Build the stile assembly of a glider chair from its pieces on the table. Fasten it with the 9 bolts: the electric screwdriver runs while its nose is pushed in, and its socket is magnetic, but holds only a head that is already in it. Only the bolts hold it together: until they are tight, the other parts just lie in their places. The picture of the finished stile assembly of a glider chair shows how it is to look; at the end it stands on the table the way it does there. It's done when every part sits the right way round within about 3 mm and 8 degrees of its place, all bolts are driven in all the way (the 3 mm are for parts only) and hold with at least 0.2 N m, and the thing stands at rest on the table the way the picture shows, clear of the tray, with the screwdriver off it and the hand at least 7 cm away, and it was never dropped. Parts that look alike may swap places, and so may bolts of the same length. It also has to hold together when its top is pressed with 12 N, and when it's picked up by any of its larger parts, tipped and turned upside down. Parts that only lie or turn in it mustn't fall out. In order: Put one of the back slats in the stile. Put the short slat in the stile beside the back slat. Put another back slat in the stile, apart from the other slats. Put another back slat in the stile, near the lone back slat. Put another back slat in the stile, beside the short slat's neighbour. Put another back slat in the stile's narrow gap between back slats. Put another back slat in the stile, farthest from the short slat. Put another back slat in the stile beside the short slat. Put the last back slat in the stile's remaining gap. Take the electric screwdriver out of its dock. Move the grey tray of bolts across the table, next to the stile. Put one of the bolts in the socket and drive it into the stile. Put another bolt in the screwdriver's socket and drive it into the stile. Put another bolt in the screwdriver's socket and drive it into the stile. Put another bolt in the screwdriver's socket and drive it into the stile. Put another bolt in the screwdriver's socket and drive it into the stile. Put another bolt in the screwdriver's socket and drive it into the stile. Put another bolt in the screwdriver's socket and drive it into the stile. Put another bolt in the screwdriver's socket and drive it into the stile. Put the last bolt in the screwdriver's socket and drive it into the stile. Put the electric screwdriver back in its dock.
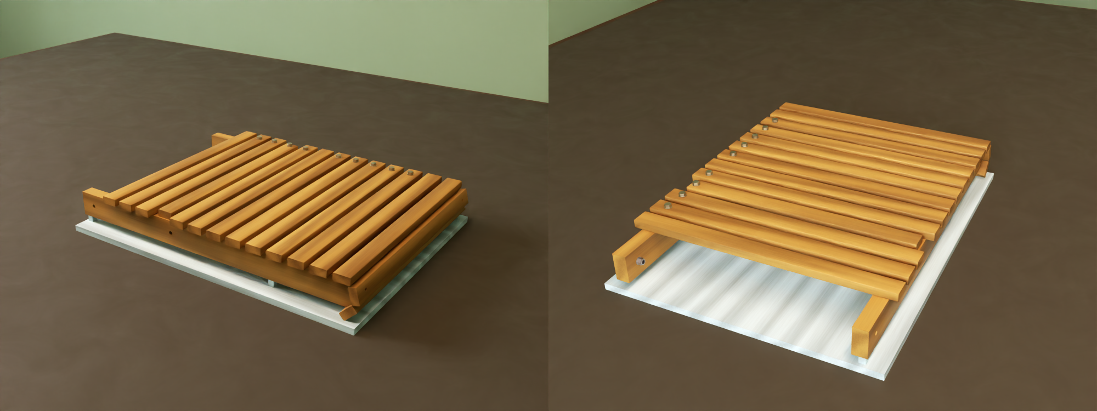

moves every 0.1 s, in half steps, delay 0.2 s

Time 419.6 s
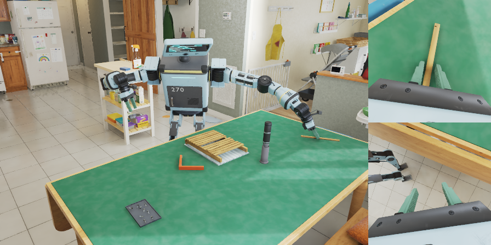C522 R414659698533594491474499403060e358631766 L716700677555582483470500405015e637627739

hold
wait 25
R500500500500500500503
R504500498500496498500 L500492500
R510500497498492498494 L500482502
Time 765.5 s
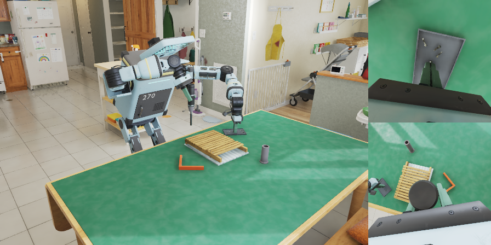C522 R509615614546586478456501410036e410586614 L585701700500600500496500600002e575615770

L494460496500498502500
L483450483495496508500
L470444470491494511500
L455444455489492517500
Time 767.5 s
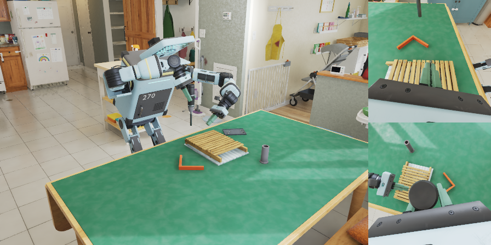C522 R509616614546586478456501410036e410586614 L528664639431554451450514586002e568627741

L435526431489492537500
L440524437490494533500e446566450
L448522446492496529500
R500498502 L461516459494496522500
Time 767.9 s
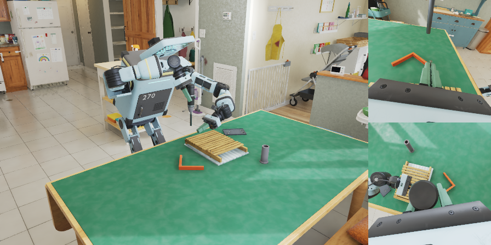C522 R509616614546586478456501410036e410586614 L514669624422529444443505582002e558642729

R500500502 L474514474497498514500
L489504487498498506500
L496502498
hold
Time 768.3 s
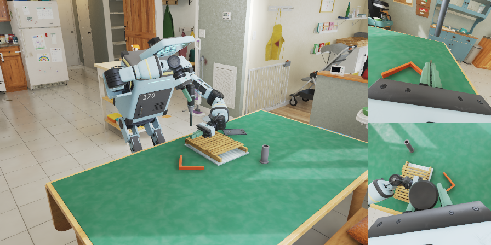C522 R509616614546586478456501410036e410586614 L507672616420516442441500581002e551648724

hold
hold
hold
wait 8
R498504500
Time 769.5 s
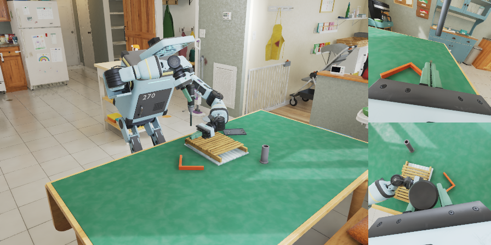C522 R509616614546586478456501410036e410586614 L507672616420516442441500581002e550649724

R500514502
R500526502
R498538502
R498542502
R500536502
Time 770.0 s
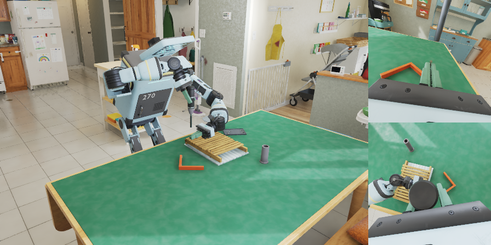C522 R509619615546586478456501410036e410587613 L507672616420516442441500581002e550649724

R500524502
R500512502
hold
R498498500 L500498500
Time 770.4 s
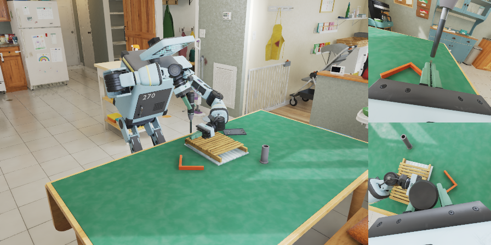C522 R509628615546586478456501410036e409592612 L507672616420516442441500581002e550649724

hold
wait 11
R498500500
R496502498
R494504498
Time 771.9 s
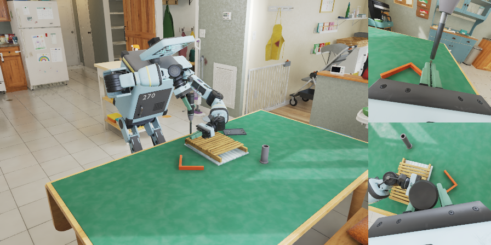C522 R509628615546586478456501410036e409592612 L507672616420516442441500581002e550649724

hold
R498500500
R500500502
hold
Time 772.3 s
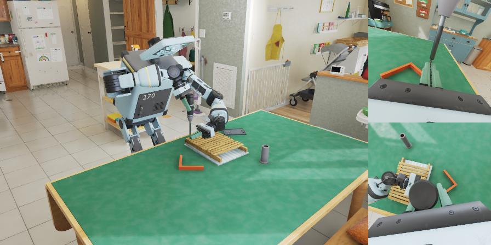C522 R508629614546586478456501410036e408592611 L507672616420516442441500581002e550649724

R502498502
R502498502
R504498502
R504500502
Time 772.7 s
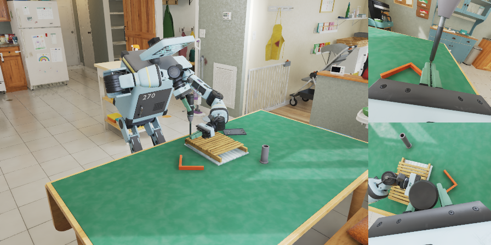C522 R509630614546586478456501410036e408592611 L507672616420516442441500581002e550649724

hold
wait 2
R498498500
R496498498
R496500498
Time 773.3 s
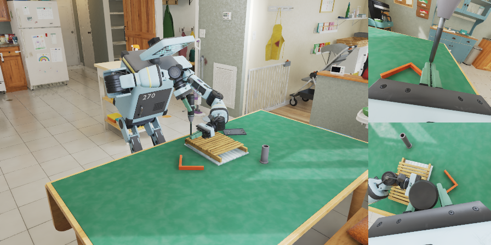C522 R509630615546586478456501410036e409593612 L507672616420516442441500581002e550649724

R496500500
hold
R498498502
R500498504
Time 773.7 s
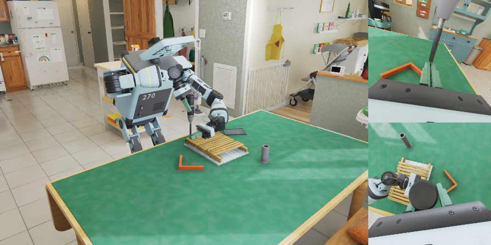C522 R509630614546586478456501410036e408593611 L507672616420516442441500581002e550649724

hold
R502500502
R502500502
R502498502
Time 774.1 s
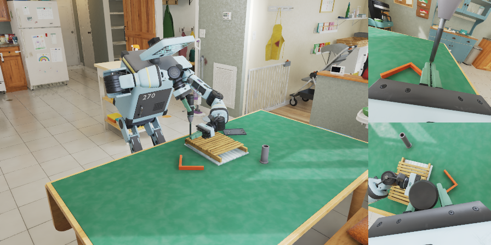C522 R509630615546586478456501410036e409593611 L507672616420516442441500581002e550649724

R500498500500500498500
hold
hold
hold
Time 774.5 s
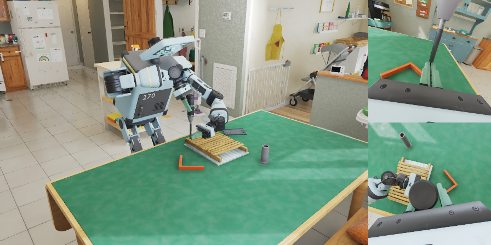C522 R509630615546586478456501410036e409593611 L507672616420516442441500581002e550649724

hold
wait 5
Re519584489
Le500500498
Re506536496
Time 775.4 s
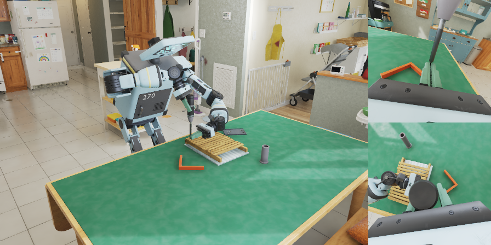C522 R509630615546586478455501410036e409593611 L507672616420516442441500581002e550649724

hold
hold
hold
R500498500
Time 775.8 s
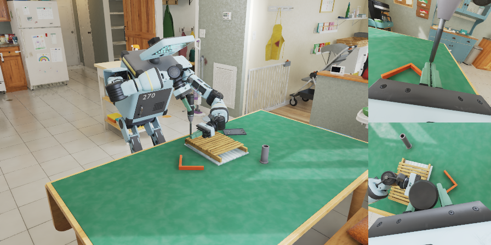C522 R509630615546586478455501410036e411603610 L507672616420516442441500581002e550649723

hold
hold
R500500500500506500500
R500500500500514500500
R500500500500522500500
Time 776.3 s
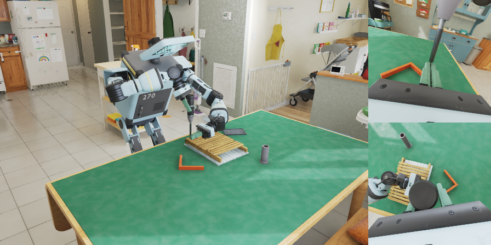C522 R509630615546586478455501411036e411603610 L507672616420516442441500581002e550649724

R498498500500528500500
R498498498500534498500
R498498498500536498500
R498498498500536500500
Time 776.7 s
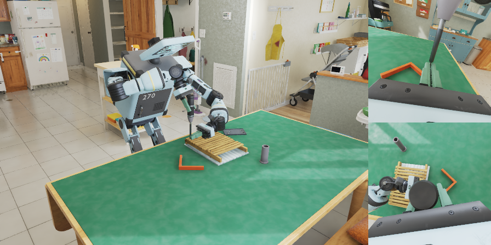C522 R508630614541586470440501420036e414602611 L507672616420516442441500581002e550649724

R500498500500536500500
R498498500498536500500
R498496500498536498500
R496496498500538498500
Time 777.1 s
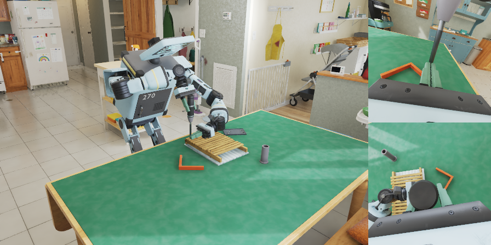C522 R508631614533586461423501437036e419600613 L507672616420516442441500581001e550649724

R498496498500538500500
R498496500498536500500
R498496502498536500500e525482514
R498498500498536498500e523472516
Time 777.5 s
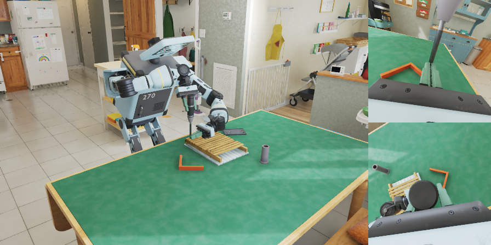C522 R508631614519586453407501464036e426598616 L507672616420516442441500581002e550649723

R498498500500536498500e523466520 Le500502498
R498498500500536500500e522466522
R498498502498536500500e524472522 Le504504500
R498492502498534498500e520468522
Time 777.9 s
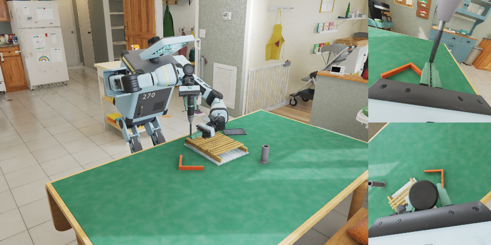C522 R507630613507586450401501487036e430593619 L507671616420515442441500581001e550648723

R498494500498528498500e516468521
R498502500498518500500
hold
hold
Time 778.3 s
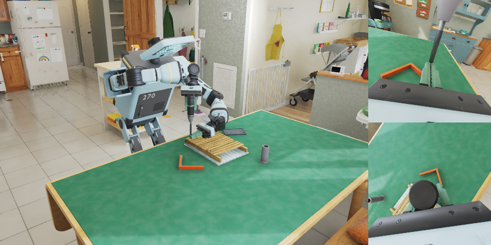C522 R507631614493586450401500513036e435587624 L507672616420515442441500581001e551650724

hold
hold
hold
L500502502500502500514
L500502502500502500512
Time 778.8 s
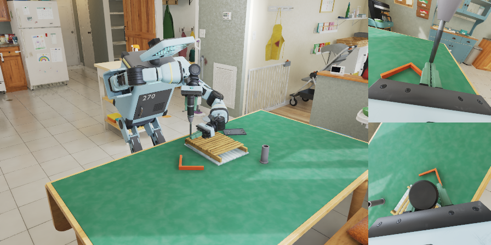C522 R507631614493586449401501515036e435587624 L507672616420516442441500581001e551650724

L500500500
hold
L500498500
R500494500e500488502
R500490500 L504498502
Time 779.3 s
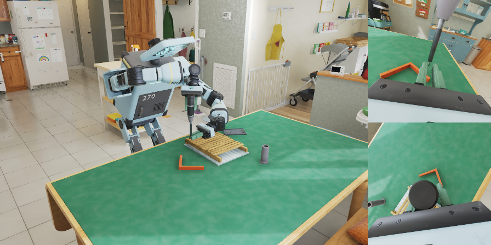C522 R507631613493585449401501515036e435587624 L507672616420516442441500581013e551650723

R502482502e497476508 L510498507
R502482504502496500500 L519506515502502498497
R510474505504486500500e495480508 L532502524505508490507
R518484505506474500500 L544510533507516480497
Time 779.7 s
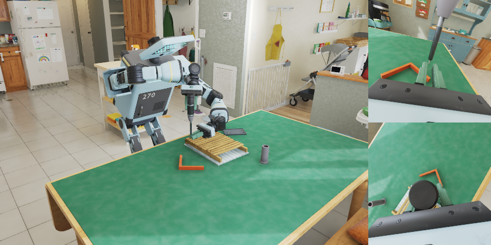C522 R507629613493586449401501514036e435583625 L508672617420516442442500581013e551648724

R530500506508454503500 L553526542512526471500
R542512507508438501500 L559532544517532465492
R548528507508428501500 L551540542517532465500
R549530510504422498500 L542540533514530471500
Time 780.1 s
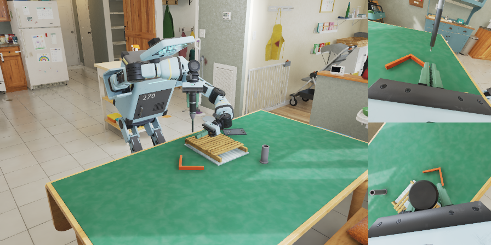C522 R512627615505588453401500488036e433583624 L518676625417533456454502589000e554641723

R551532512500420496500 L526538522512522479500
R551530514496420494500 L511534513507514486500
R545534513494428494500 L502528506
R537536511492442493500 L496518502
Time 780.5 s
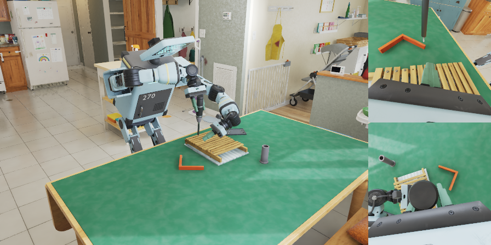C522 R523634617531589466423502436036e430591620 L526684631418552475471500596000e550637716

R525534510494460494500 L496510500
R514530507498476496500
R506520502498490498500
R502512500
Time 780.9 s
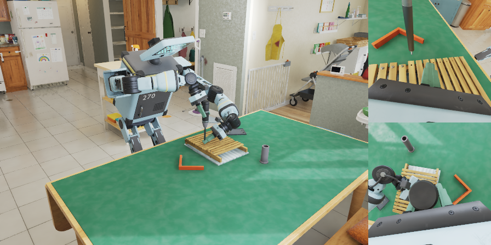C522 R530642619546586477453501412036e429598617 L526687631418553477473500596000e549638715

hold
hold
R498498500
hold
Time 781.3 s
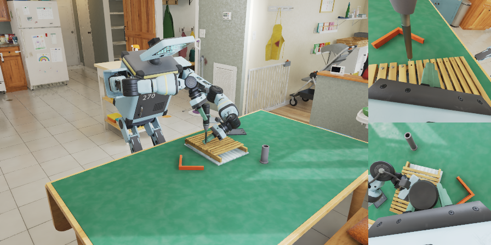C522 R531644619547585477455500411036e429599617 L526687631418553477473500596000e549638715

hold
hold
hold
hold
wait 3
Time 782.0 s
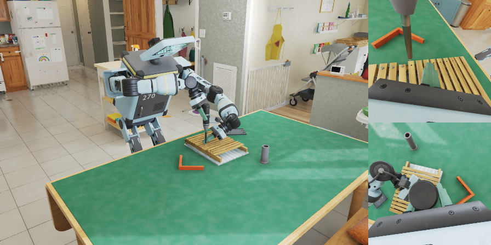C522 R530645619547586477455500411036e429599617 L526687631418553477473500596000e549638715

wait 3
R500498500500498500500
hold
hold
R500502502 L500502502
R500510502 L500504502
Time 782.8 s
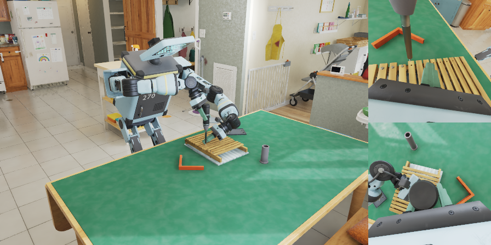C522 R531645619547586478456500410036e429599617 L526687631418553477473500596000e549638715

R500518504502500500500 L500508500
R500518502 L500508500
R500512500 L500506500
R500504500
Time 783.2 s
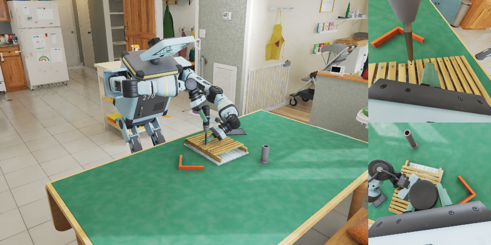C522 R531648619546586478456501410036e429600617 L526688631418553477473500596000e549639715

L500502502
hold
hold
hold
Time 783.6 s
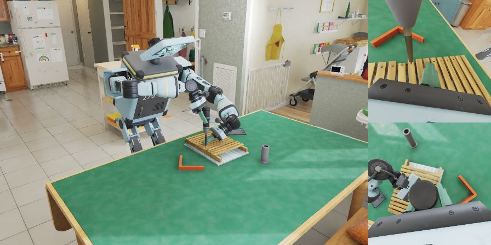C522 R531649619547586478456501410036e429601617 L526689631418553477473500596000e549639715

hold
hold
hold
hold
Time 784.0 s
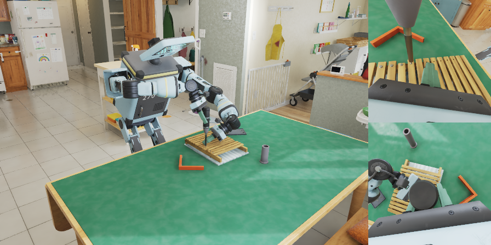C522 R531649619546586478456501410036e429601617 L526689631418553477473500596000e549639715

hold
hold
hold
hold
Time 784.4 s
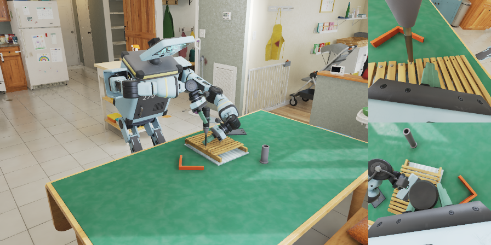C522 R531649619546586478456501410036e429601617 L526689631418553477473500596000e549639715

hold
R498498500
R498498498
hold
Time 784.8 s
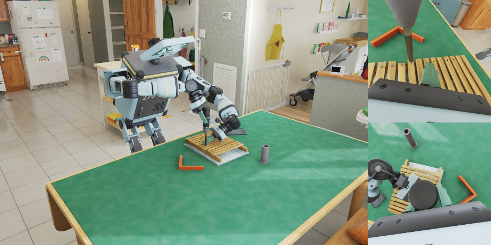C522 R531649619547586478456501410036e429601617 L526689631418553477473500596000e549639715

hold
hold
R500496500
hold
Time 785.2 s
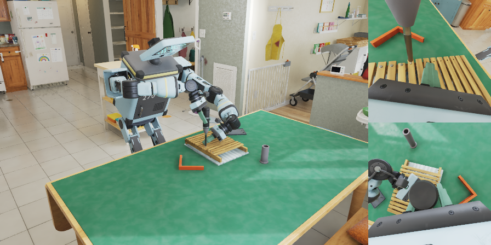C522 R531649619547586478456501410036e429601617 L526689631418553477473500596000e549639715

hold
R500498500
hold
hold
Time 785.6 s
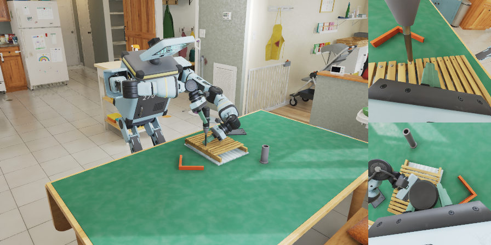C522 R531649619546586478456501410036e429601617 L526689631418553477473500596000e549639715

hold
hold
hold
hold
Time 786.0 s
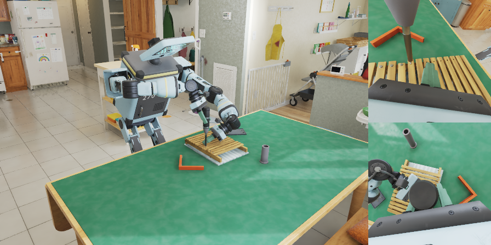C522 R531649619547586478456501410036e429601617 L526689631418553477473500596000e549639715

hold
R500500500
R498502500
hold
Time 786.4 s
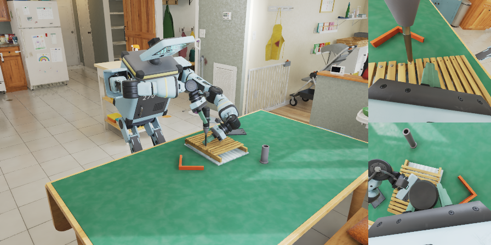C522 R531649619547586478456501410036e429602617 L526689631418553477473500596000e549639715

hold
R500498502
hold
R498498502
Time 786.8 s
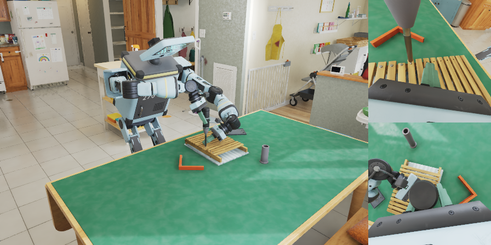C522 R530650619547586478456501410036e429602617 L526689631418553477473500596000e549639715

R498498498
hold
R502500498
hold
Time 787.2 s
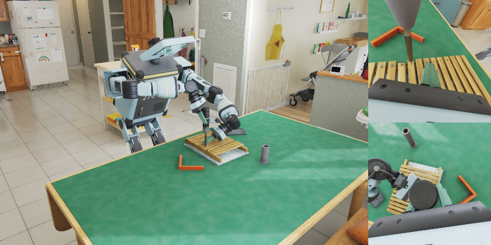C522 R530650619546586478456501410036e429602617 L526689631418553477473500596000e549639715

R502500502
R502498504
hold
R500498504
